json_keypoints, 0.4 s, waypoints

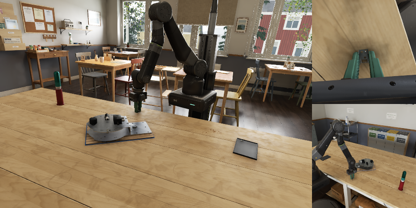R 394 -221 772, 0 0 -100, -98 20 0, 17. Base. Camera 1284 478 1227, -79 -50 -34, -55 83 5
{"arm": {"points": [393.8, -221.5, 892.1, 412.5, -225.3, 772.1, 376.0, -217.7, 772.0]}, "base": [0.0, 0.0, 0.000]}

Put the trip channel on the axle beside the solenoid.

{"arm": {"points": [394.4, -221.2, 896.1, 409.5, -224.5, 776.1, 379.0, -218.4, 776.1]}, "base": [-0.2, 0.5, 0.000]}
